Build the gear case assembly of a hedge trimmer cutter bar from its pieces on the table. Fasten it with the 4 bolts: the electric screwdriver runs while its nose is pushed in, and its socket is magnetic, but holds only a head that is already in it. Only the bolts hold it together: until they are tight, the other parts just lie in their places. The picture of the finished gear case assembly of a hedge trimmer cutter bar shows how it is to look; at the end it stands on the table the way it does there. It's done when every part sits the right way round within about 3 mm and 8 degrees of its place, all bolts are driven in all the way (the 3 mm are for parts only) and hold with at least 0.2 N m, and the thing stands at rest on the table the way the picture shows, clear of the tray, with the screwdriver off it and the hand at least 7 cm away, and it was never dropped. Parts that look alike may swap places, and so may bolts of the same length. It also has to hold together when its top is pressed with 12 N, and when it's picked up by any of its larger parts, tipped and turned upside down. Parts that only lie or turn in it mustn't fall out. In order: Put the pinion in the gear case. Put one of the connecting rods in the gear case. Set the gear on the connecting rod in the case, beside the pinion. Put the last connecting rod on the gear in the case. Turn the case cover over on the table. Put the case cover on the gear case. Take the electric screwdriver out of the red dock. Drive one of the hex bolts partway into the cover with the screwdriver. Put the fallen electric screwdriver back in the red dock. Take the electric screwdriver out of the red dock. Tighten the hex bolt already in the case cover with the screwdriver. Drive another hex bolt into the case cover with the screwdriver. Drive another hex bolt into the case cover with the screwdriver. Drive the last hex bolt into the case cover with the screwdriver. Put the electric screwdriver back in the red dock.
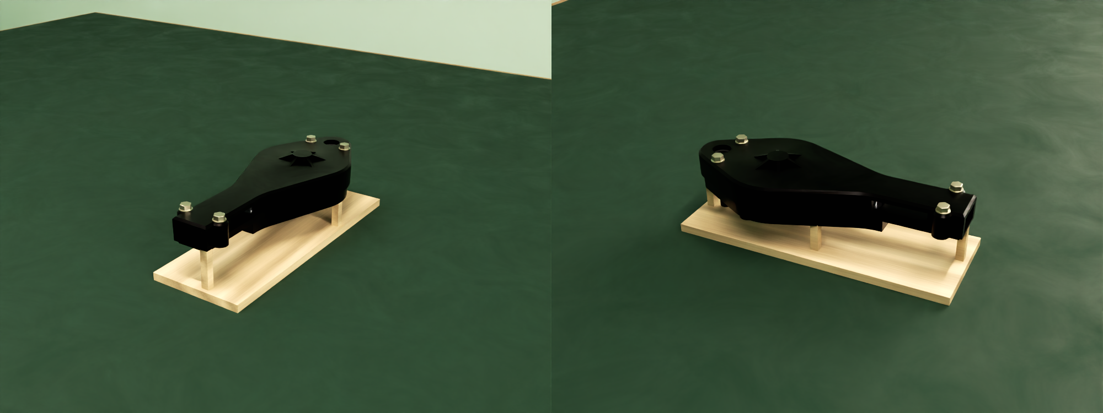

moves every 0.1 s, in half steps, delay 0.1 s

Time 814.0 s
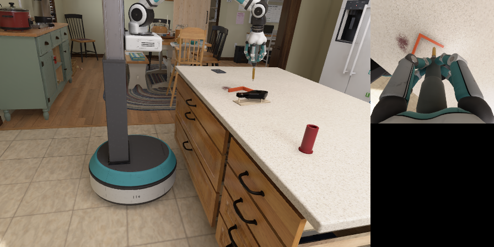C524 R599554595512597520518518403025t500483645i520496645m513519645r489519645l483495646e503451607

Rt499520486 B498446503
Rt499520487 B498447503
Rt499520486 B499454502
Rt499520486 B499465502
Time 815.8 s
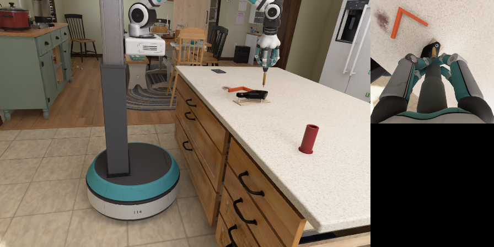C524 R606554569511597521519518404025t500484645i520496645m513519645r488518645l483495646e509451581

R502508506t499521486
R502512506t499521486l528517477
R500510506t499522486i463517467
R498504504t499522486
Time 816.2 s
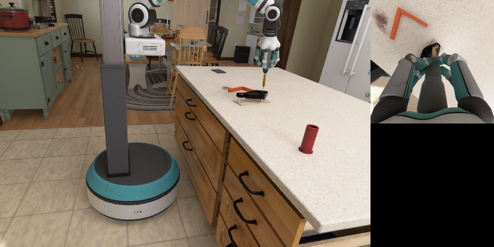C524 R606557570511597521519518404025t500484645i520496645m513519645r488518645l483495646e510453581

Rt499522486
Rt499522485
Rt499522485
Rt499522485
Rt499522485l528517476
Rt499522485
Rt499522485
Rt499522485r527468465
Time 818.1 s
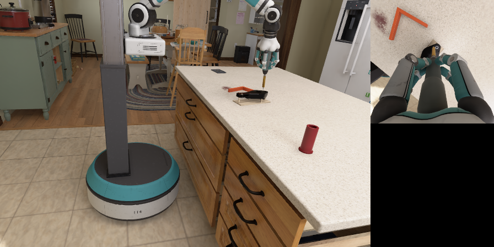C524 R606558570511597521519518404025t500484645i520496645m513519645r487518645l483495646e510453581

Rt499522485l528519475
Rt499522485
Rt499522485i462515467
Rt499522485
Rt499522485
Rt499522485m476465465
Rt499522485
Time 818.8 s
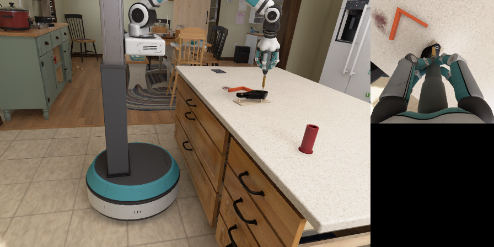C524 R606558570511597521519518404025t500484645i520496645m513519645r488518645l483495646e510453581

Rt499522485
Rt499522485
Rt499523485l529518475
Rt499522485m472467465r524466464l530514476
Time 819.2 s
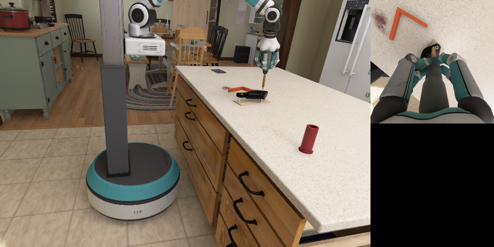C524 R606558570511597521519518404025t500484645i519492645m518516645r492521644l483500645e510453581

Rt499522485i464520467m469469465r522463463l530509477
Ri464522467m468470465r520462463l531506477
Ri464523466m467471465l531506477
Rr520463464
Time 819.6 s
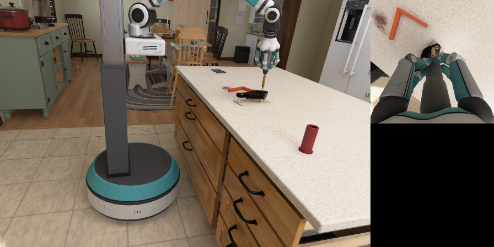C524 R606558570511597521519518404025t500484645i519492645m517516645r491520644l484498645e510453581

Ri464522466r521465466l531508476
Rt500523484m470468463l532510474
Rm471467462l532512474
Ri465517467l533514473
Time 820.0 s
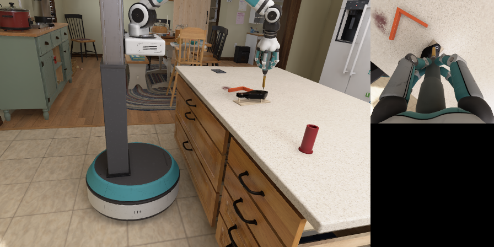C524 R606558570511597521519518404025t500484645i518499644m507521644r482516645l483492646e510453581

Rt499523484i465513469m479463463r531470465l531521472
Rt499523485i467506472m486460466r536474465l530526472
Rt498522485i468502474m490459467r540476465l529529472
Rt498522485i467501474m491458467l529530471
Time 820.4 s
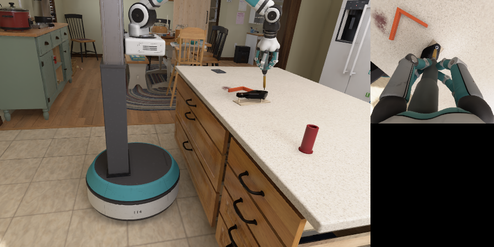C524 R606558570512597521519518404027t500485644i515505642m500523642r476511644l483489647e510453581

Rt498522484i467500473m492459469r541477464l529531470
Rt498523484i466501472m491459468l530531469
R498498498t497523483i464504470r538474463l530529469
R498500498504500502500t497524483r533471463l531523470
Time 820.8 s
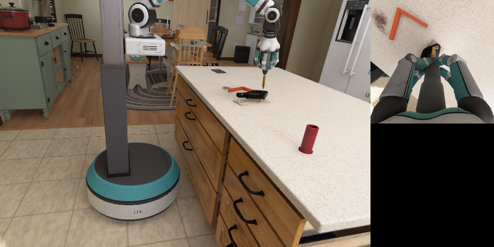C524 R606558570511597521519518404026t500483645i518491645m518515645r493521644l482509643e510453581

R500502498506500504500t498525482i464518467m471469466r524465462l532497479
R502504496506500504500t498526481i470526469m464478467r512462467l517474497
Rt499527480i473530470m461485470r505461469l513467500
R498498498502500500500t499527480i474532469m460486470r504460469l514462499
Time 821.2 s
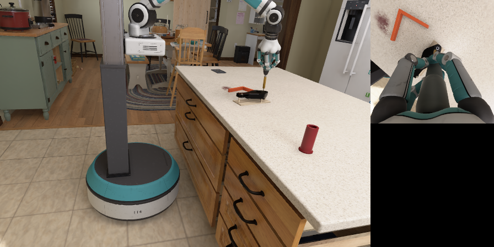C524 R607560570509596525519523404027t500483645i511484643m524502641r507523640l493519635e512456580

Rt499528479i474534468m459487470r504459468l517458496
Ri474536467m458487470r503459471l520457493
Rt500529478i474537466m458487469r503459470l523456490
Rm458487469r504458469l527456487
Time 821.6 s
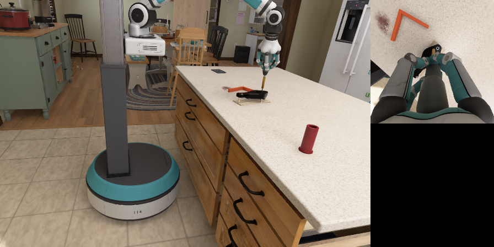C524 R607560570509596525519523405025t500482645i512486644m520506642r499522642l486517638e512456580

Rm459487468r506458467l532457483
R496500500500498500500i475534467m461486469r510458466l536458480
Ri475531468m466483469r517459464l544463473
R496500498t499529478i477521475m474480472r525462461l551469468
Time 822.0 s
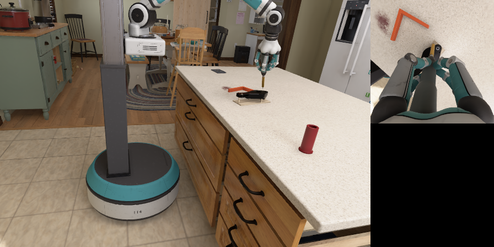C524 R607560570509596525520523405027t500479646i504514632m492518637r481514645l473504646e512456579

Rt499534475i480491488m499470481r526473471l552478466
R496498498t499535475i483490490m502470484r527475472l550478468
R498498504496500502500t499535475i482491489r527475473
R503498512490500507500t499537473i482497486r526476473l549479468
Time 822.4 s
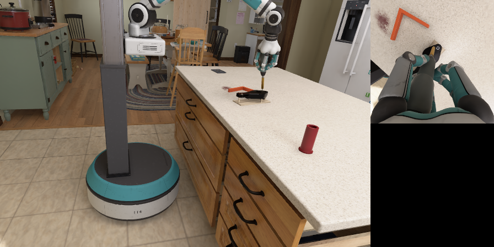C524 R606560569509597525520523405025t500475648i503510634m493514637r483511644l475502646e512456580

R507494520484500507500t499538472
R509494524480500507500t499539472i481495486m498474482r526479475
R511494525480500509500t499539472r526480475
R511492525481500511500t499540472i480496485r526480476
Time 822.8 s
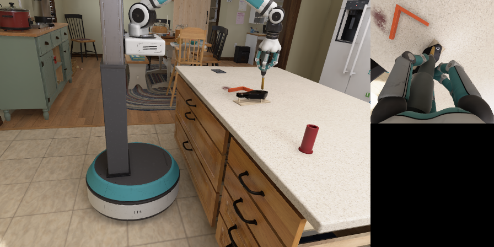C524 R609560574503599512519512402024t500474648i504509635m495514637r484511644l476502646e515458585

R509494524480500509500t498540471r526481476l548479467
R507494522482500507500t498540471
R505494516488500505500t498540471m496474481r526482476
Rt498540471r526482477
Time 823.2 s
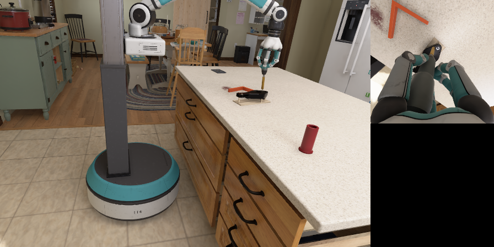C524 R611560578497600500518501402024t500474648i505509635m495514638r485511644l477502645e518461590

Rt498540471r527483477
Rt498540471
Rt498540470i479496484
R498496500t498540471r527484478
